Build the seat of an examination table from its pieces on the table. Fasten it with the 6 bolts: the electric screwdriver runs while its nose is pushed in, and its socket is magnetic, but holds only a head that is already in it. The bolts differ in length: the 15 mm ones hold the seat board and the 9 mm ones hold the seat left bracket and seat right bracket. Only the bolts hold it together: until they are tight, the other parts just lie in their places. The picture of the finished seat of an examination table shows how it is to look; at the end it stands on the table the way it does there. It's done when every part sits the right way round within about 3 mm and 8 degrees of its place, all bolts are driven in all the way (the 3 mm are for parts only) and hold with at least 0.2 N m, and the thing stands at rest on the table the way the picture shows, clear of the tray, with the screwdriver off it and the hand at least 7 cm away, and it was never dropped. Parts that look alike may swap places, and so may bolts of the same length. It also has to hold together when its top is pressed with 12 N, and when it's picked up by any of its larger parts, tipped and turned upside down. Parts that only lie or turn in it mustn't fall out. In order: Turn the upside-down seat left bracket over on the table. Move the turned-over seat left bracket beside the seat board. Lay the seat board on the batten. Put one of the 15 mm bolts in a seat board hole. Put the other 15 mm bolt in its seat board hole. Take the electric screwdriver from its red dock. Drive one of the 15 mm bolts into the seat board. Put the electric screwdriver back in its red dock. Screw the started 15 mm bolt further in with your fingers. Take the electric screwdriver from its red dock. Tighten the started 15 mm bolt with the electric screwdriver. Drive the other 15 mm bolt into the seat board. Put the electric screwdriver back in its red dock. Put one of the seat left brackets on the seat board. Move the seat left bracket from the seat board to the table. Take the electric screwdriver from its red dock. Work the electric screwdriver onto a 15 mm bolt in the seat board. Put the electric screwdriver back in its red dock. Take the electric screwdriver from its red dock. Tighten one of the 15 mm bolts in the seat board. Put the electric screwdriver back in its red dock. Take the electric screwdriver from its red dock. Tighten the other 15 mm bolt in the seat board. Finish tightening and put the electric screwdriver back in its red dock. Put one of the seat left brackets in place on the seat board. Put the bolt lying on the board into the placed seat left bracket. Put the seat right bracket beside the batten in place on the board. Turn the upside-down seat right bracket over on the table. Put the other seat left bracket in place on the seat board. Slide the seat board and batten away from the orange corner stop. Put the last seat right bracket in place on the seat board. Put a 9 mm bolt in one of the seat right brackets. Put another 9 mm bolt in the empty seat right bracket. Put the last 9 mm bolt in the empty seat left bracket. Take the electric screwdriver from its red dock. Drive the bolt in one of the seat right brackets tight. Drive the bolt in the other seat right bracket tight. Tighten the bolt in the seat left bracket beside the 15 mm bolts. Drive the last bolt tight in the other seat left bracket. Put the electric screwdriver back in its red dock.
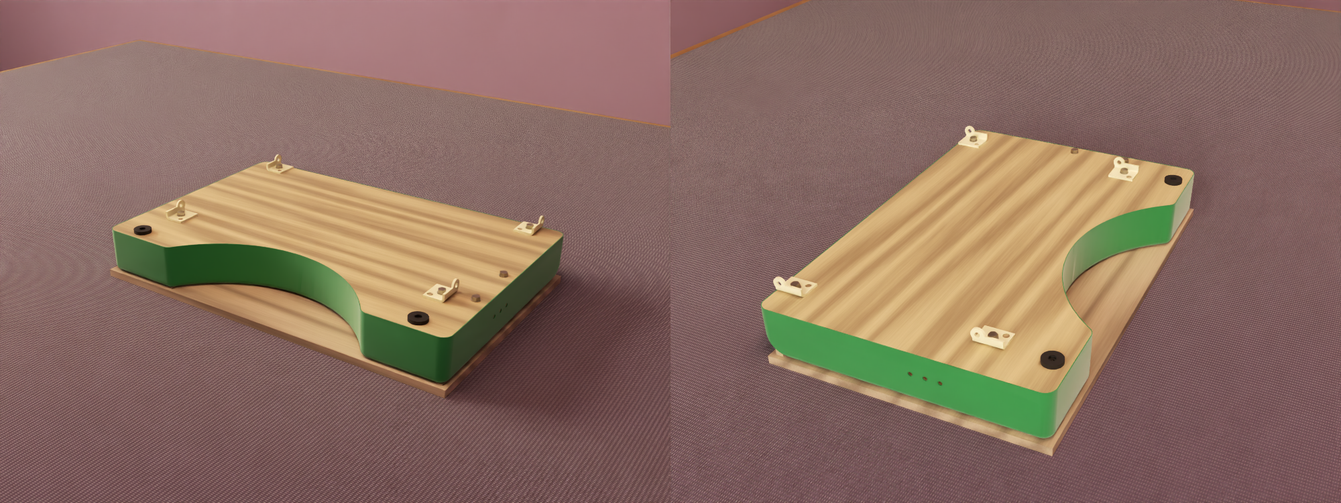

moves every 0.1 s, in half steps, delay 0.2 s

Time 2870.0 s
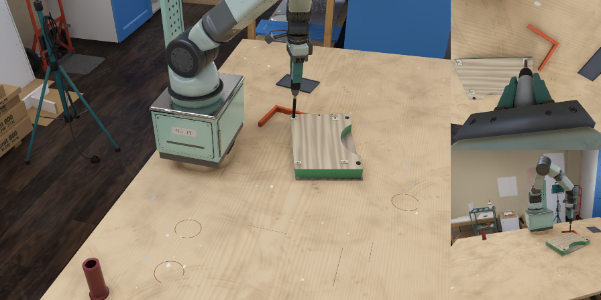C536 R546700620499600500489500599032e532591558

R502472499
R500472500e488492489
R498476501
R500482500
R500490500
